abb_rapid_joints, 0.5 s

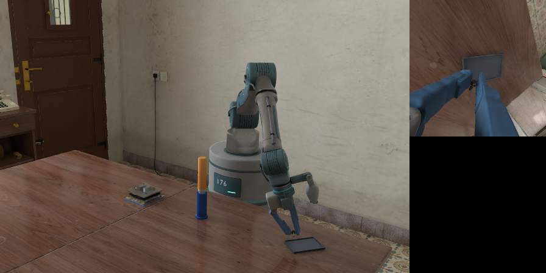R joints -39 52 82 26 46 -11, 489 474 820, -16 28 -95, -50 81 32, 12. Torso joints 142. Base. Camera 1751 979 1505, -79 -55 -27, -57 82 1
MoveAbsJ [-39.0,51.6,82.3,26.2,46.3,-10.7], vmax, fine, tool0;
g_MoveTo 12.2;
Set_torso [141.5];
Set_base [0.0,0.0,0.0];

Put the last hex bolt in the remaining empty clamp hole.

MoveAbsJ [-28.4,47.5,85.8,23.7,51.6,-23.3], vmax, fine, tool0;
g_MoveTo 8.3;
